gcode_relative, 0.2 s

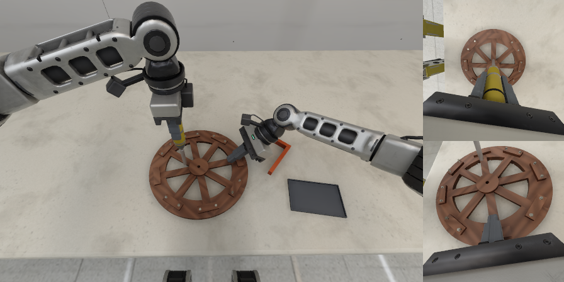R 434 -64 26, -15 66 -73, 97 23 1, 0. L 399 80 211, 0 0 -100, 100 4 0, 30. Base. Head 0 53. Camera 113 0 543, 60 0 -80, 0 -100 0

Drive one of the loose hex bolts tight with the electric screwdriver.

T1 G91 G1 X0.0 Y0.0 Z0.0 A0.0 B0.0 C0.0 S0.3
T2 G91 G1 X-10.4 Y-44.2 Z2.1 A0.0 B0.0 C0.0 S19.6
